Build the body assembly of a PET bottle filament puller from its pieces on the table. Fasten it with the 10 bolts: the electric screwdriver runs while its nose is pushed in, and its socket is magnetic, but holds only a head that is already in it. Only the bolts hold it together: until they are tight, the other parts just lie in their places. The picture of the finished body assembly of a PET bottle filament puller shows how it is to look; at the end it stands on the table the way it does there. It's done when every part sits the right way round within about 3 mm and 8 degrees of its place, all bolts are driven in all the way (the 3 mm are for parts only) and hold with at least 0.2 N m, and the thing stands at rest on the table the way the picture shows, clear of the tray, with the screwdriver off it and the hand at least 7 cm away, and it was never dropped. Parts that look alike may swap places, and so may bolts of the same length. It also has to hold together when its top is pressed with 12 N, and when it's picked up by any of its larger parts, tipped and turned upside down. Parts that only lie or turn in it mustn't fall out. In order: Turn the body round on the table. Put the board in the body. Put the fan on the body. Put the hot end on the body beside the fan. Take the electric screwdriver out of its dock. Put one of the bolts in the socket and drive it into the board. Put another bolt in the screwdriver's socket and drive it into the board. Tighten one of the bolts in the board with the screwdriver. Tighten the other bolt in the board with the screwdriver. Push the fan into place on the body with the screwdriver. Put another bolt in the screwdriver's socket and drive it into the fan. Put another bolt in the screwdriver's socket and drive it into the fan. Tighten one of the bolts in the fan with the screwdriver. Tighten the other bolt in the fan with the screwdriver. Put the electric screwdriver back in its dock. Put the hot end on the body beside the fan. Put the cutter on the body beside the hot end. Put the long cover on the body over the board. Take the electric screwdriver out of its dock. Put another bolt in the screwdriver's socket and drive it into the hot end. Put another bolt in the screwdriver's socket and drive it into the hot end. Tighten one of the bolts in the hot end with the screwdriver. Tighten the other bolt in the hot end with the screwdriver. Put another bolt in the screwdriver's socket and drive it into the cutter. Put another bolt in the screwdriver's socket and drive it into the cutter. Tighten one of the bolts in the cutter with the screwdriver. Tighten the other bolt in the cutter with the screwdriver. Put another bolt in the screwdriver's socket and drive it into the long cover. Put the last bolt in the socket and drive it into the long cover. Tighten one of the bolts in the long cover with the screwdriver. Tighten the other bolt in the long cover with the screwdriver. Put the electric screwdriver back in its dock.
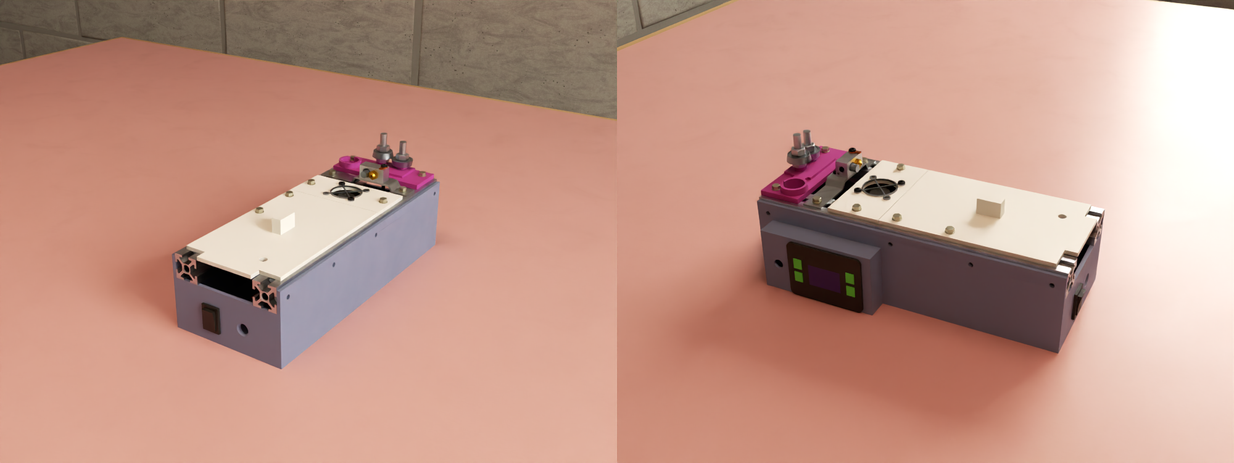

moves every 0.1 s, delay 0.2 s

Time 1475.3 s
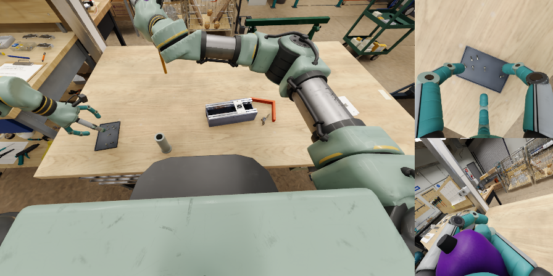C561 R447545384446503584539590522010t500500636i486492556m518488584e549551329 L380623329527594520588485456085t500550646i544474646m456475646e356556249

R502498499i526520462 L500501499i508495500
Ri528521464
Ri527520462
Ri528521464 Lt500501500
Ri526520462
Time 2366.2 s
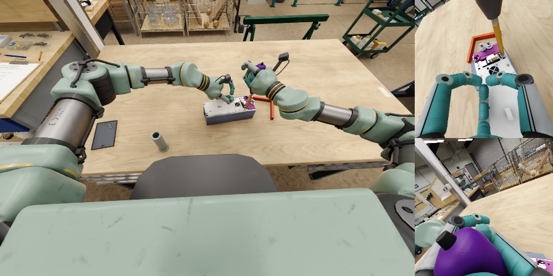C561 R534582374444502583539589524012t500503636i486492557m519488585e626573289 L528615369579559516524493403008t500512633i510494633m490494633e425560322

hold
R499500499
hold
R499498498
R500498498
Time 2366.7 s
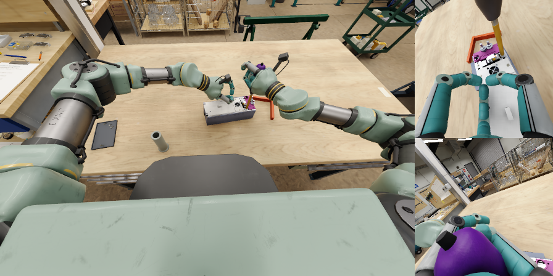C561 R534582374444502583539589524012t500503636i486492557m519488585e626573290 L528615369579559516524493403008t500512633i510494633m490494633e425560322

R500497498
hold
hold
hold
hold
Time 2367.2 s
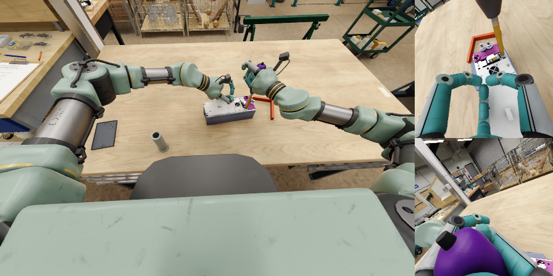C561 R534581374444502583539589524012t500503636i486492557m519488585e627573289 L528615369579559516524493403008t500512633i510494633m490494633e425560322

hold
hold
hold
hold
hold
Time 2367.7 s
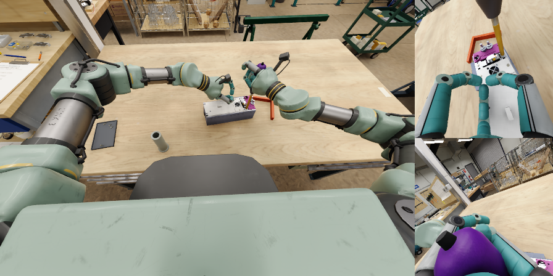C561 R534581374444501583539589524012t500503636i486492557m519488585e627573289 L528615369579559516524493403008t500512633i510494633m490494633e425560322

hold
hold
hold
hold
hold
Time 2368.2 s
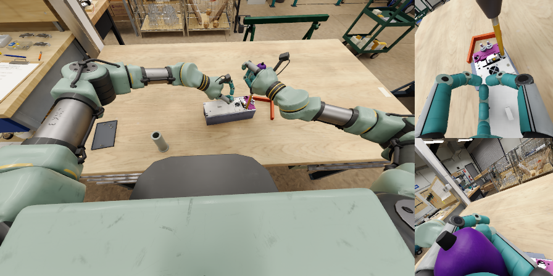C561 R534581374444501583539589524012t500503636i486492557m519488585e627573289 L528615369579559516524493403008t500512633i510494633m490494633e425560322

hold
hold
hold
hold
hold
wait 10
